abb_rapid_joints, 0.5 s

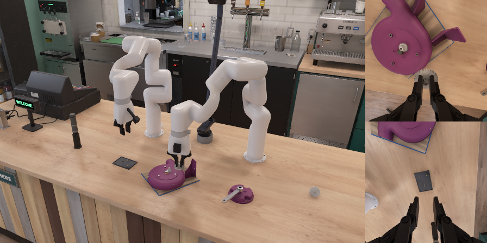R joints 28 -14 -17 130 -4 64 -62, 454 -263 234, 0 0 -100, 96 -26 0, 28. L joints 50 12 -18 117 5 52 -135, 480 56 146, -1 0 -100, -26 97 0, 13. Camera 1584 590 962, -81 -38 -44, -43 90 0
T_ROB_R: MoveAbsJ [27.7,-14.2,-16.8,130.2,-4.4,63.5,-61.5], vmax, fine, tool0;
T_ROB_R: g_MoveTo 27.9;
T_ROB_L: MoveAbsJ [49.8,12.2,-17.5,116.5,4.7,52.4,-135.4], vmax, fine, tool0;
T_ROB_L: g_MoveTo 13.0;

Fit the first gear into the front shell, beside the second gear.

T_ROB_L: MoveAbsJ [50.7,21.8,-12.5,108.1,5.8,51.1,-139.1], vmax, fine, tool0;
T_ROB_L: g_MoveTo 0.0;
